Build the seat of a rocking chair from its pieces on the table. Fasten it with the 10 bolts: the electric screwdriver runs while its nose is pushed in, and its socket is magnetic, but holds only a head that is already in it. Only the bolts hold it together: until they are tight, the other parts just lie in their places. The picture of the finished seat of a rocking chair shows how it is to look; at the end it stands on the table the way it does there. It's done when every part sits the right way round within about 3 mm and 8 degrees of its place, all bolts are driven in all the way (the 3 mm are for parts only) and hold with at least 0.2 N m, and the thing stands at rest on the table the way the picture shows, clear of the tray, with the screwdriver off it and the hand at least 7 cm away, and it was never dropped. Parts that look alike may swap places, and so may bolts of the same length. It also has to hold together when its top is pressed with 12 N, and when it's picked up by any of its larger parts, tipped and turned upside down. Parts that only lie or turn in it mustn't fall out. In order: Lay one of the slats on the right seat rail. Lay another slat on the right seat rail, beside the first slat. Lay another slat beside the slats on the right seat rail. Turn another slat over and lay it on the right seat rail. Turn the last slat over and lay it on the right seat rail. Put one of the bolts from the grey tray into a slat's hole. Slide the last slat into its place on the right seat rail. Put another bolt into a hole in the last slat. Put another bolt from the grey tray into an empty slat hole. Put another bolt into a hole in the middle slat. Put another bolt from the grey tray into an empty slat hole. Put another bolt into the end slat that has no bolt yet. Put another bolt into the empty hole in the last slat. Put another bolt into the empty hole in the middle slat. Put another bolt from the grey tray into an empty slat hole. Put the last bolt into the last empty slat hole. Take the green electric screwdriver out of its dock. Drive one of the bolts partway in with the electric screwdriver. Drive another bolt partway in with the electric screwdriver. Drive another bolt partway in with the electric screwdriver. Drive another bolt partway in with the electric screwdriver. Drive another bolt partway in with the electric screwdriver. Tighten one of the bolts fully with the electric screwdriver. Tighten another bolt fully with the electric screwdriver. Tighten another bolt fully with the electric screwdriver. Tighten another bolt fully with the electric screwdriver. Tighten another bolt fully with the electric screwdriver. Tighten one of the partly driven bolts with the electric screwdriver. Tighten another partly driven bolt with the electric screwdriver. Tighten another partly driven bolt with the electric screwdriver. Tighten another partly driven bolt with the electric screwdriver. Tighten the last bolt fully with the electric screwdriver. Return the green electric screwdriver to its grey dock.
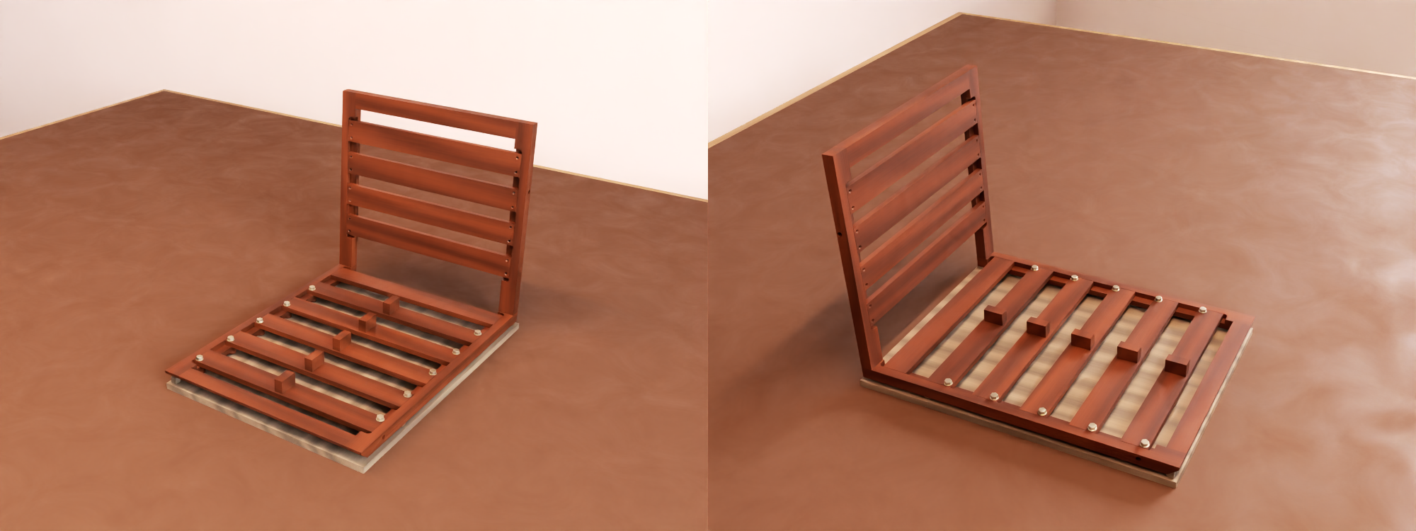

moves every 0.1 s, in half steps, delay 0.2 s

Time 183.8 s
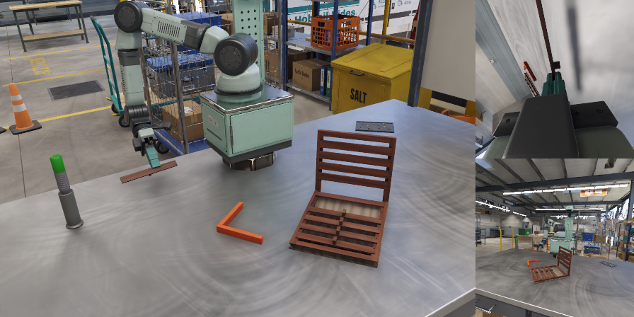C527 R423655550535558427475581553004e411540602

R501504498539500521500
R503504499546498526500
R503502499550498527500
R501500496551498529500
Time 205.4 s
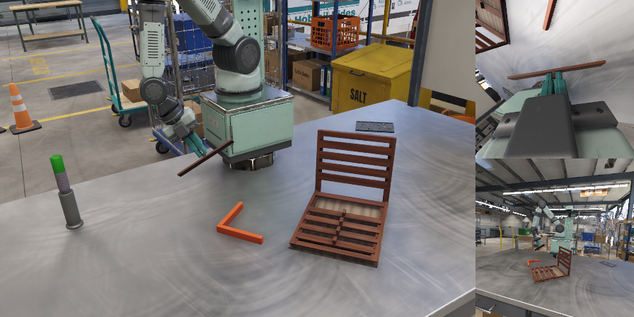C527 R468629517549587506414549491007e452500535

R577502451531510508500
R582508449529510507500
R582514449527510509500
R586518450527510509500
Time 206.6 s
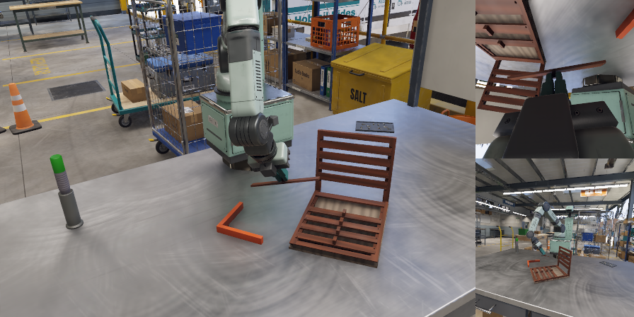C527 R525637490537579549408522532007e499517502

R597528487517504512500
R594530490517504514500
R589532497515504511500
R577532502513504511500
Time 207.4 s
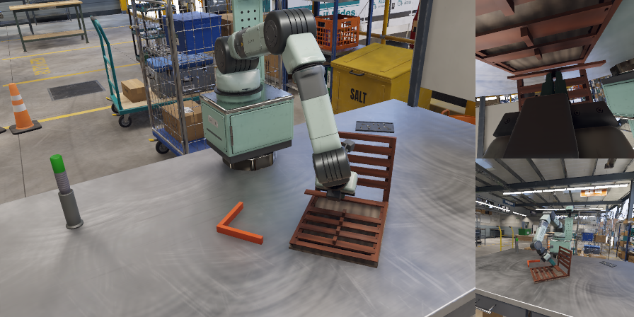C527 R561650487526571565408498539007e527542495

R508514501502500501500
hold
hold
hold
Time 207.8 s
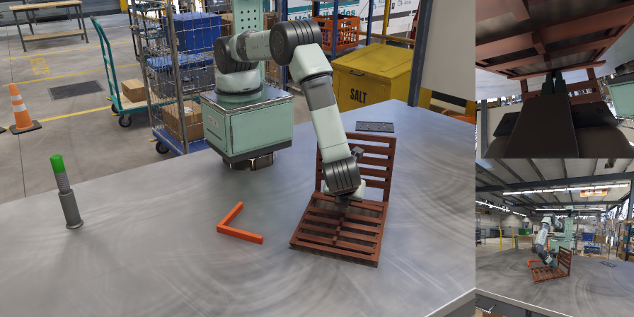C527 R565654488525570567408495540007e530548495

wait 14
R500504500
R500508500
R500508500
R502508501
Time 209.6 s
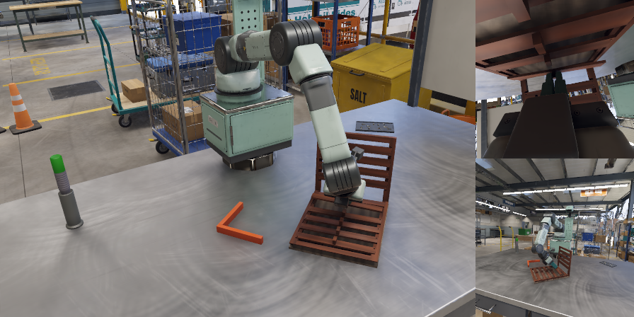C527 R565654488525570567408495540007e530549495

R503506499
R503504499
hold
R503500499498500499500
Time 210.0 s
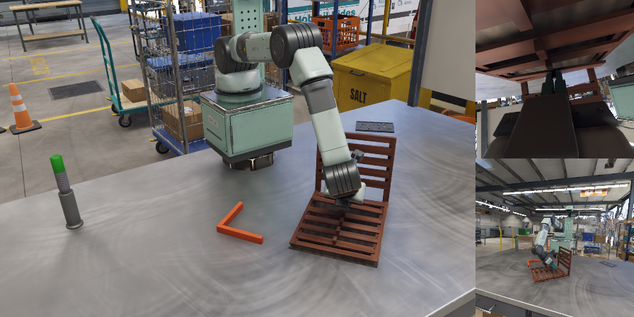C527 R565656488525570567408495540007e530550495

R503500499
R502502501
R500502500499500497500
R500502500
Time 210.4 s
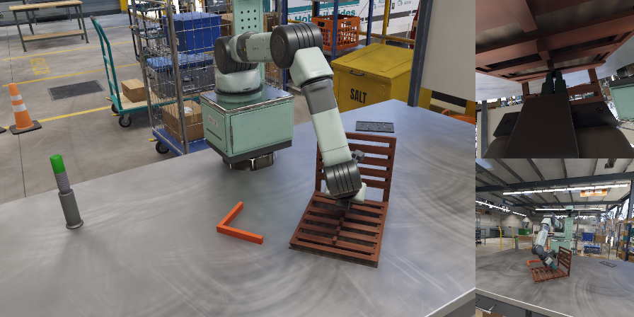C527 R566656487526571566408496540007e530550495

R500502500499500496500
hold
R500502500499500497500
R499502502
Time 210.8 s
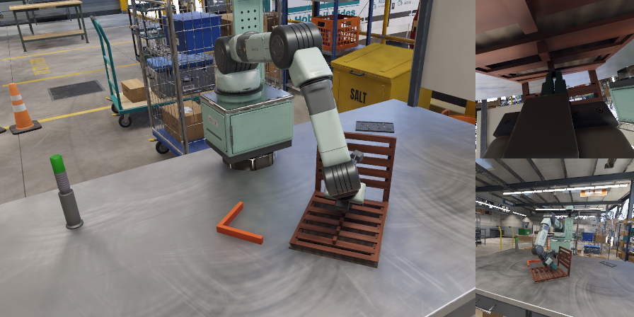C527 R566656487527570566408498540007e530550494

R499502502
R498504499
hold
R500502500
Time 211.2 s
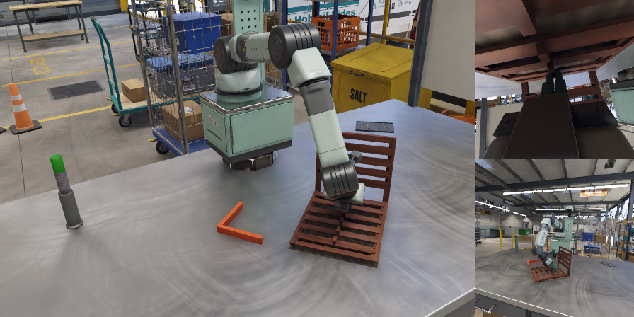C527 R566657488528571565408499540007e529550494

R500502500
R502504501
hold
R500500500
hold
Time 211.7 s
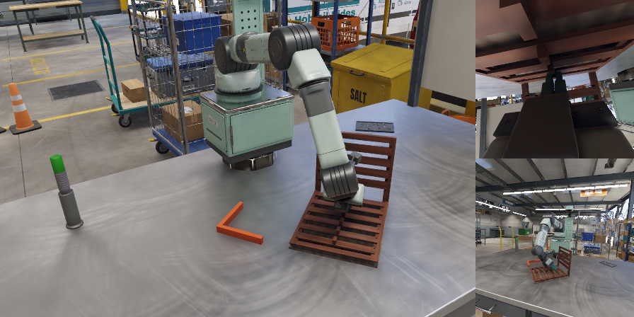C527 R566657487528570565408499540007e529551494

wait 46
R499500502500500500511
hold
hold
hold
R500498500
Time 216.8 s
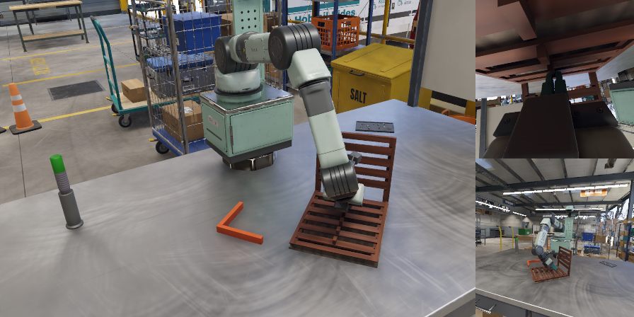C527 R566657488528571565408499540012e529551494

R500486500
R500472500
R496454501499500497500
R492440504495502496500
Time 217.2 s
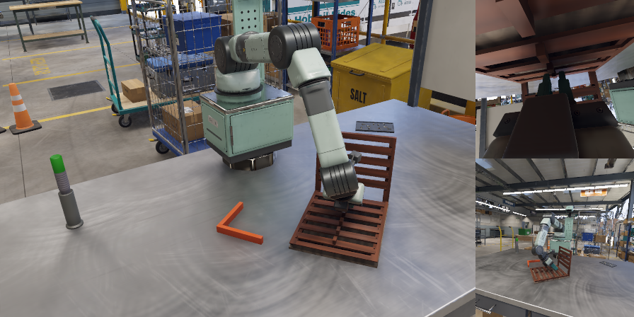C527 R565656488528571565408499540018e529550494

R487422506491504495500
R484410512489502494500
R486402517485500493500
R492404525483498493500
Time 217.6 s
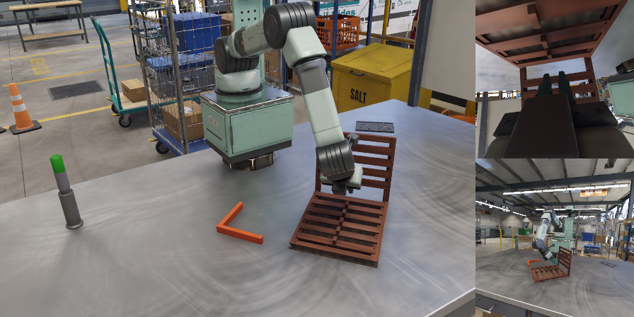C527 R564643489531572562409503541018e526536497

R497402528480492489500
R504402533478488489540
R518406542476482490540
R530414550476474490540
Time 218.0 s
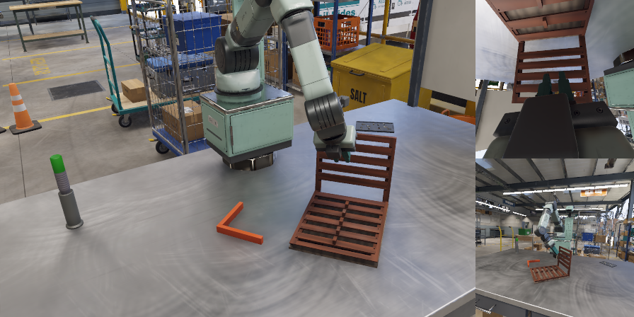C527 R562622493534578553409514538018e520513509

R547426557474468489540
R556444560475464492540
R563456567477460493540
R564468569477458493540
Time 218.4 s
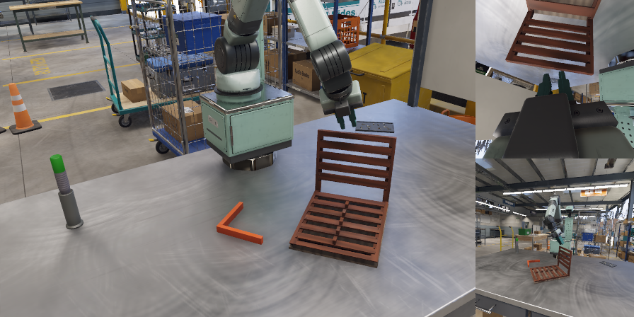C527 R568603504532584543405528517018e518496527

R568478577479456493540
R567484579481456494540
R565490580482456492536
R560496580482456492500
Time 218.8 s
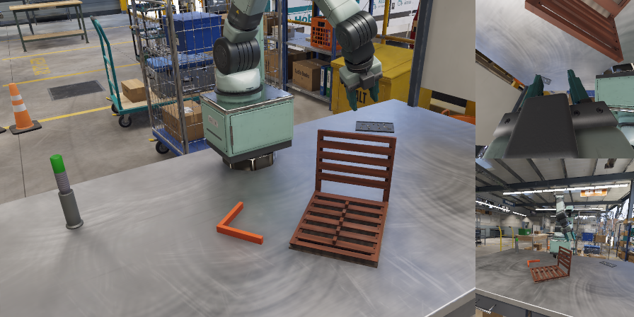C527 R582596519524590537407533482058e521491539

R558500586483454494500
R556502586485458495500
R553508591485458495500
R548512593485456495500
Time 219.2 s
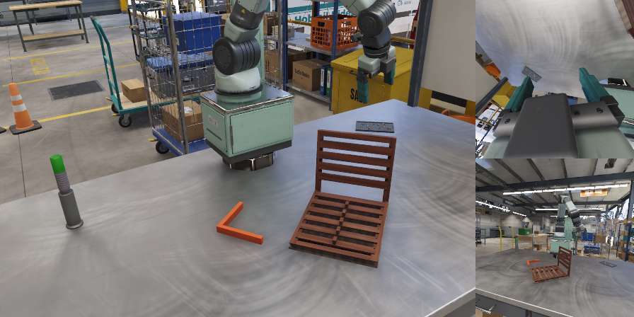C527 R596595537517593531421532447094e527490547

R541516593487458496500
R536520596487458496500
R532522595489460496500
R531526598489460496500
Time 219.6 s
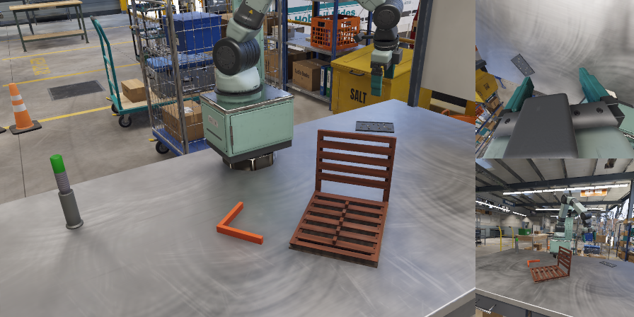C527 R606597558511596525444527421094e535492553

R527530593488460498500
R524536596488460498500
R520540595489462501500
R517544592489464501500
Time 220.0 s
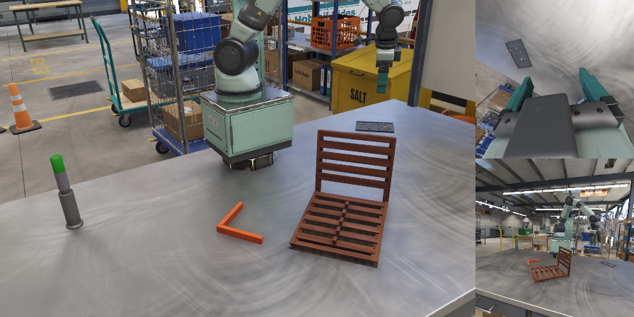C527 R613603578506598519472520406094e545495561

R515548591489464501500
R514550587491466501500
R512556586491468503500
R509562583491468503500
